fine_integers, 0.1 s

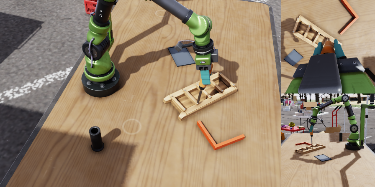R 445 -37 190, 28 -1 -96, -1 -100 1, 39. Camera 374 -795 888, -16 65 -74, 97 24 1
44452,-3703,18969,30986,-85,4350,3873

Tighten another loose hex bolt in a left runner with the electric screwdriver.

44360,-3724,18370,30963,-90,4272,2906
